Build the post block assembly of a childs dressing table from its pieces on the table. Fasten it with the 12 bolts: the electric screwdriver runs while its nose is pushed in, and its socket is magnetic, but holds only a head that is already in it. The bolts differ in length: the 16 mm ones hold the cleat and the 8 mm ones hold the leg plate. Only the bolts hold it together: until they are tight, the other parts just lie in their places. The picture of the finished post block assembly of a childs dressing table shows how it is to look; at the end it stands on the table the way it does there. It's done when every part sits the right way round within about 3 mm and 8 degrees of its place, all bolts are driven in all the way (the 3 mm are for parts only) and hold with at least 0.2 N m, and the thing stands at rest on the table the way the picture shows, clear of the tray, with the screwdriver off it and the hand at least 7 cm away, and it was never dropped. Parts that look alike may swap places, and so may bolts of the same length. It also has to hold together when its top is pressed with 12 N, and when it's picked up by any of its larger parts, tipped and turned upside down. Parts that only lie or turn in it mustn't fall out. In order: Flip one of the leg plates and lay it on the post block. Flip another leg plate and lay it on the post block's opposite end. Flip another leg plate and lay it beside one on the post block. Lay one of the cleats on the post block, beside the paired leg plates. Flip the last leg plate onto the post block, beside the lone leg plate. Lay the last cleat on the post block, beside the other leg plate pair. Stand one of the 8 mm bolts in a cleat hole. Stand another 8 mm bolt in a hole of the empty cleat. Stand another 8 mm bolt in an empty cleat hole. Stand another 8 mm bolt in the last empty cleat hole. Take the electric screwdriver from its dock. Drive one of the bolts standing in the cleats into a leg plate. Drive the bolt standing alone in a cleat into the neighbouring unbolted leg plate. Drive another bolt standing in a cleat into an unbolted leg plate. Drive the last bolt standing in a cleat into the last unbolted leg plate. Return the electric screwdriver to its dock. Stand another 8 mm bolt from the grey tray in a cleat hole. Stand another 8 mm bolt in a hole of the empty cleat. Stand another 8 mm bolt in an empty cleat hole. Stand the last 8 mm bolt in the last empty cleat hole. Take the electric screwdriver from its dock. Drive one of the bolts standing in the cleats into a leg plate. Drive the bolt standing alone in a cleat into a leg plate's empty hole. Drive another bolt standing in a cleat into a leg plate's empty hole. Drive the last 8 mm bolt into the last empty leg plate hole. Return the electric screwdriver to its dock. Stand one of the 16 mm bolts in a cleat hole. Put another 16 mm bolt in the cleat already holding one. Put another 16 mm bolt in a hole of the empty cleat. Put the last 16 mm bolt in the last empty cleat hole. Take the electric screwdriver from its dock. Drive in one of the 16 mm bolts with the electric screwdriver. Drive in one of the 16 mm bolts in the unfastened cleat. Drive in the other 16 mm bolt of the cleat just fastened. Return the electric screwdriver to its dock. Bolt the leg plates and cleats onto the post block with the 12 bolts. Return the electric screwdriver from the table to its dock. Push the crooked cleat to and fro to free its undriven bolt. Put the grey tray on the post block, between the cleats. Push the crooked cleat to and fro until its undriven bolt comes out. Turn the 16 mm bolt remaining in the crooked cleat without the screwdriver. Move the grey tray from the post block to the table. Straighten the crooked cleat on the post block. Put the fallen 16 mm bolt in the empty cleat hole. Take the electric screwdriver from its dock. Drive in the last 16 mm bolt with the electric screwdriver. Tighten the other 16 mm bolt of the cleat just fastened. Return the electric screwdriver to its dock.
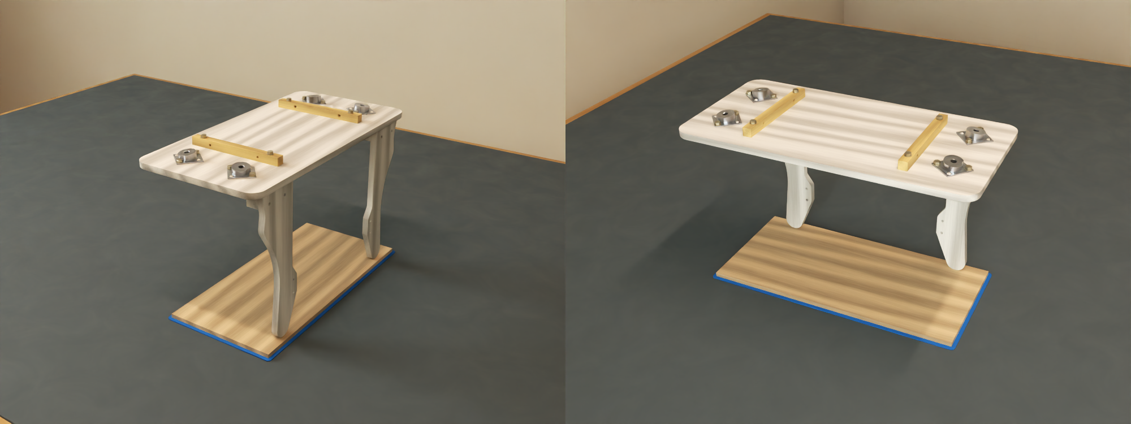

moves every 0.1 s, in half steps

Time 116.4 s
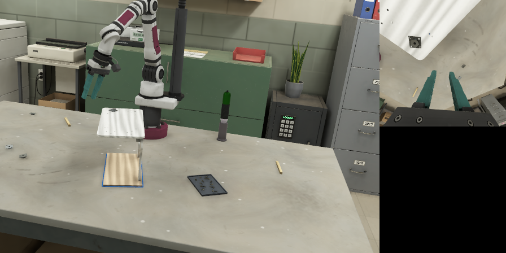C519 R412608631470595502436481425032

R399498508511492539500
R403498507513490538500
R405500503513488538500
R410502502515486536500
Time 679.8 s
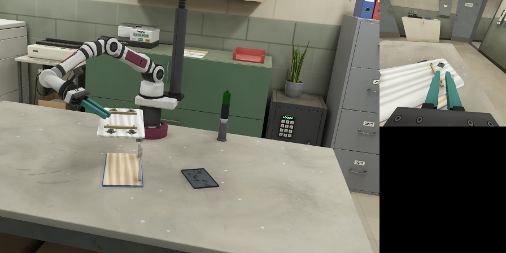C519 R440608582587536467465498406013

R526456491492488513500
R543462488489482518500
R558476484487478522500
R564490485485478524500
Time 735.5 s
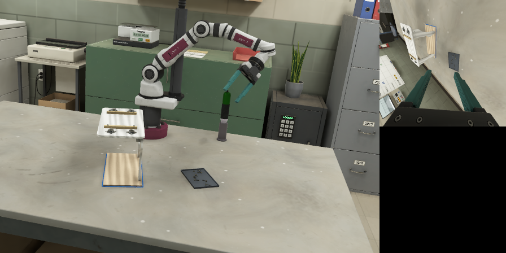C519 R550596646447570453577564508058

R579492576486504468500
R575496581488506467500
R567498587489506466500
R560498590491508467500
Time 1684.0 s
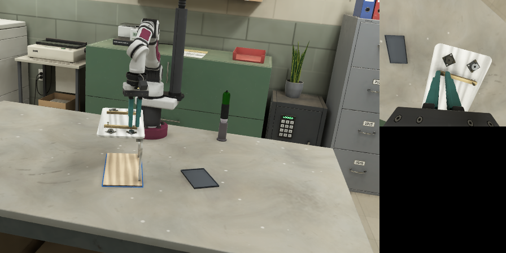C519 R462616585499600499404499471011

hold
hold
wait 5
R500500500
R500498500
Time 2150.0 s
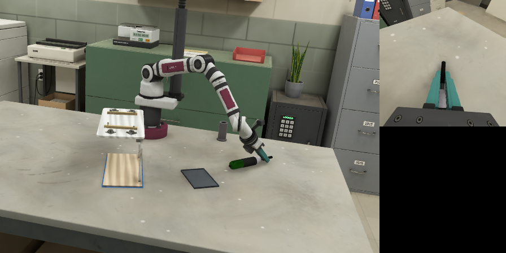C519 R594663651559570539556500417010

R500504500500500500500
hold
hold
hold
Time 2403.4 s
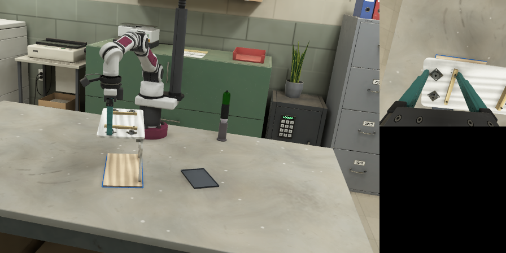C519 R442618576500600500483500599071

hold
hold
R500500500501498502496
hold
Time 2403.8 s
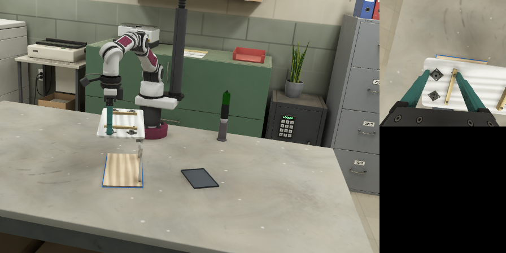C519 R442618576500600500483500598067

hold
R501500502500500500496
hold
hold
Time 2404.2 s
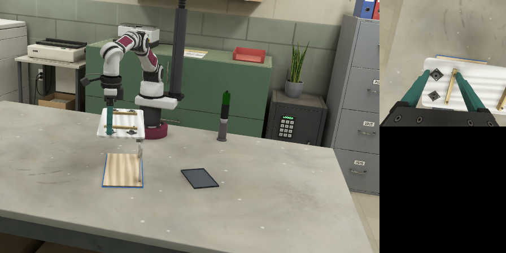C519 R442618576500600500483500599067

hold
hold
hold
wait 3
R500500503502498499500
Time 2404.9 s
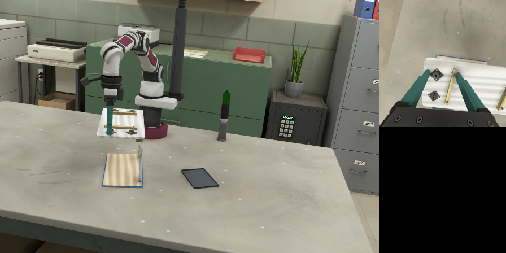C519 R442618576500600500483500599067

hold
hold
hold
hold
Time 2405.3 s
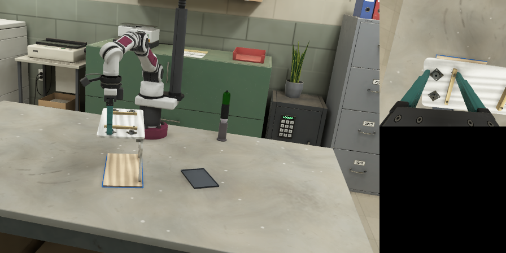C519 R442618576500600500483500599067

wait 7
R500500503501500502504
hold
hold
R498500501502498499500
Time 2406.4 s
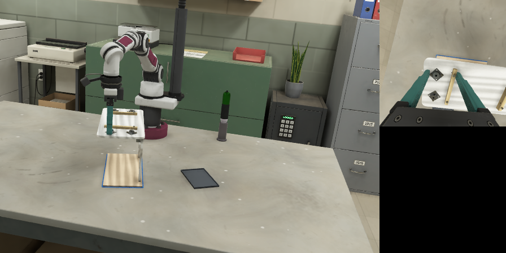C519 R442618576500600500483500599066

hold
hold
hold
hold
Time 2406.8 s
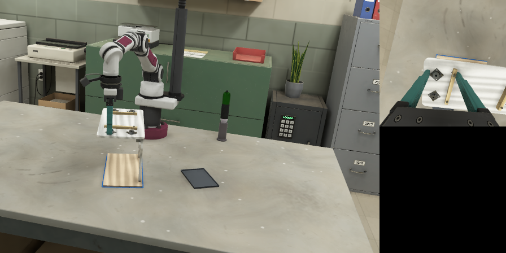C519 R442618576500600500483500599066

hold
hold
hold
hold
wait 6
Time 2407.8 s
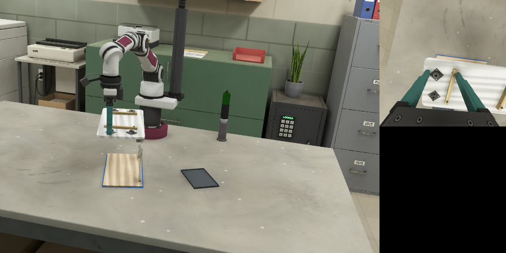C519 R442618576500600500483500599066

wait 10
R500500503501498502490
hold
hold
R498500501500498500504
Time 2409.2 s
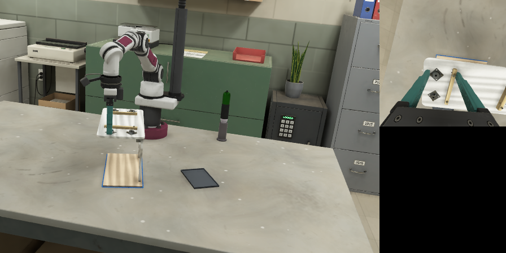C519 R442618576500600500483500599066

hold
hold
hold
hold
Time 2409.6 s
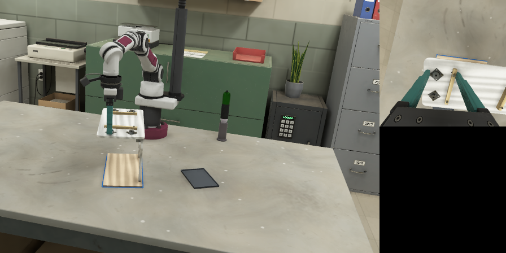C519 R443618576500600500483500599065

hold
hold
hold
hold
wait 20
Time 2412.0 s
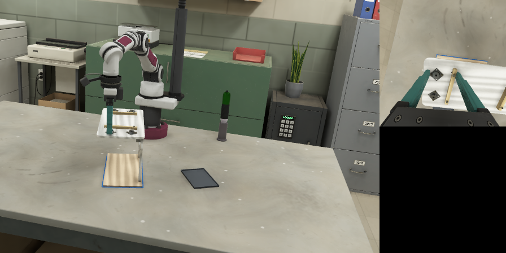C519 R442618576500600500483500599065

hold
hold
hold
hold
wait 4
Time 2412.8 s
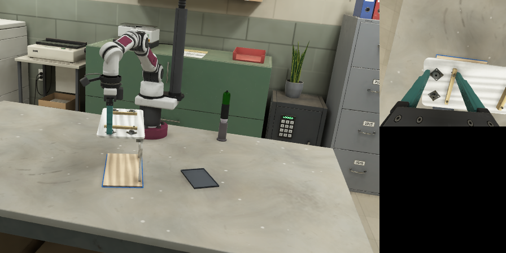C519 R442618576500600500483500599065

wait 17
R498502501501498502500
hold
hold
hold
hold
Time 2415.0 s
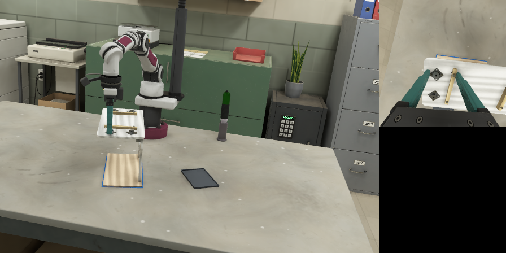C519 R442618576500600500483500599065

hold
hold
hold
hold
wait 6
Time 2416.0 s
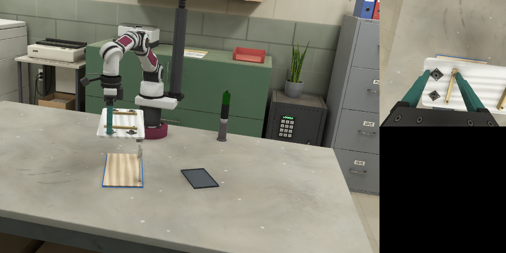C519 R442618576500600500483500599065

hold
hold
hold
hold
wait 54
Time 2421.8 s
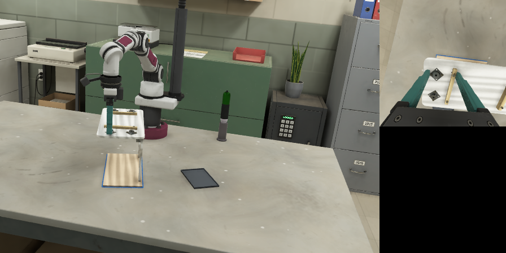C519 R442618576500600500483500599065

hold
hold
hold
hold
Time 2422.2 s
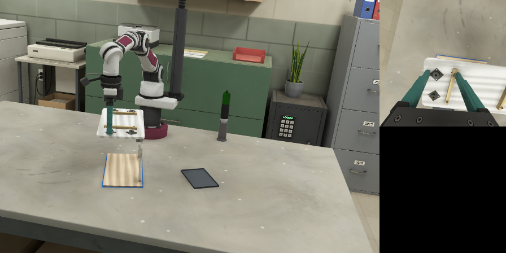C519 R442618576500600500483500599065

hold
hold
hold
hold
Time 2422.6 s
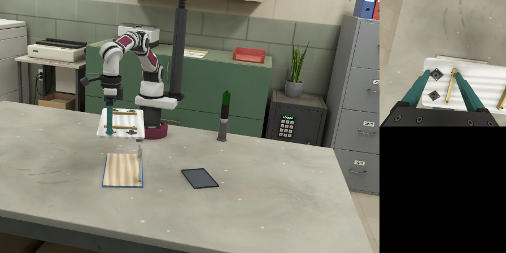C519 R442618576500600500483500599065

hold
hold
hold
hold
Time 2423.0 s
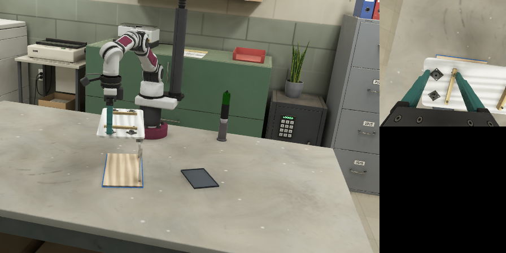C519 R442618576500600500483500599065

hold
hold
hold
hold
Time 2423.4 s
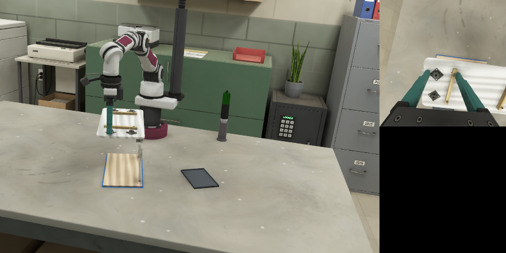C519 R442618576500600500483500599065

hold
hold
hold
hold
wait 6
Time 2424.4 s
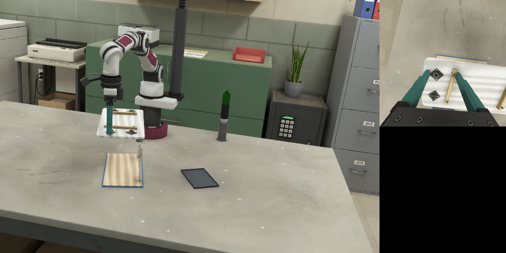C519 R442618576500600500483500599065

hold
hold
hold
hold
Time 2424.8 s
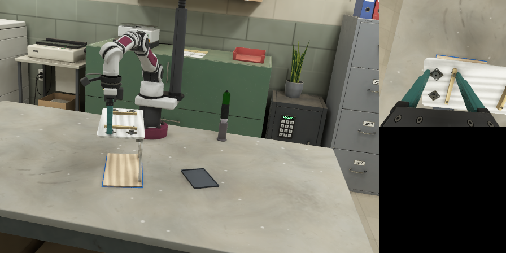C519 R442618576500600500483500599065

hold
hold
hold
hold
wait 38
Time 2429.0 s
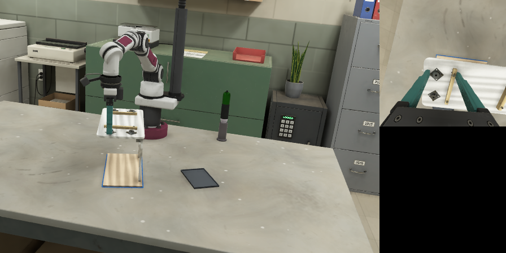C519 R442618576500600500483500599065

hold
hold
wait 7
R501502502503498500514
R501502502503498500509
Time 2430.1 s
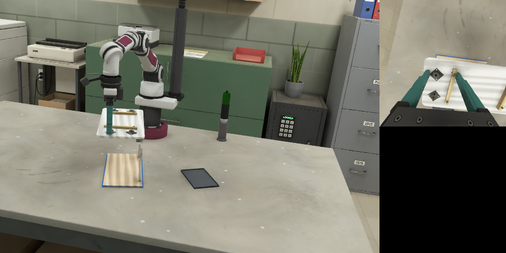C519 R442618576500600500483500599066

hold
hold
R500500500
R500498500
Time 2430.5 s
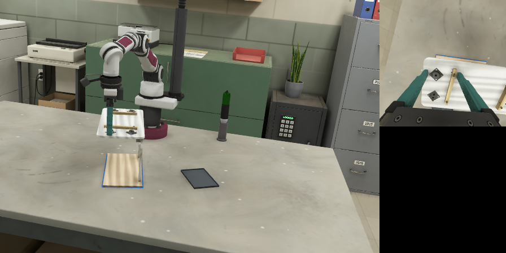C519 R442618576500600501483499598074

R500496500500500500460
R498486501500500500460
R498472501500500500460
R496466505500496500460
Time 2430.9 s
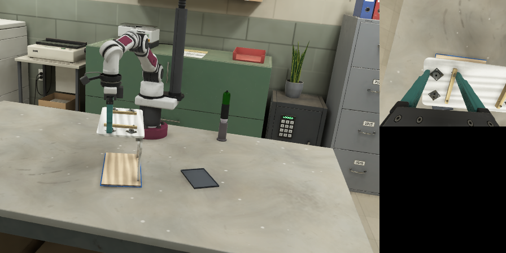C519 R442615576500600500483500599066

R497476510500492500460
R498488511500492500500
R500494510503494500500
R500498507
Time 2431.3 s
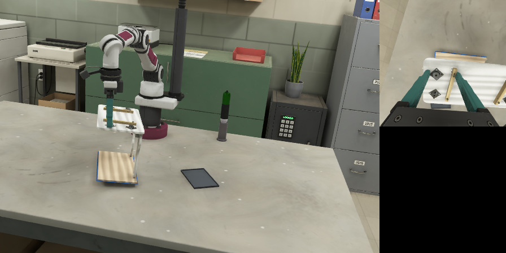C519 R442612578500600499479501598065

hold
R501500504503498500500
hold
R500506503
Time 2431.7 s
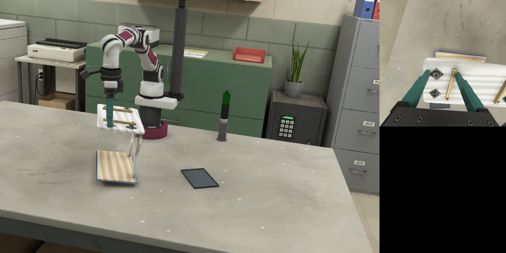C519 R442612578500600499478501597065

R498514501
R501520502
R501520502
R501514502
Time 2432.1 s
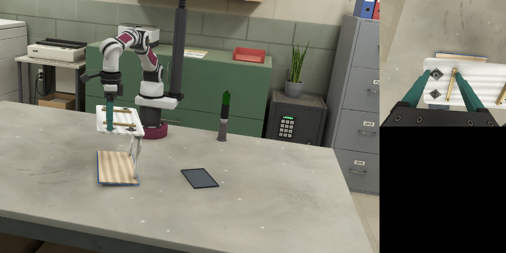C519 R442615578500600500477500597065

R501510502
R501508502
R500508503
hold
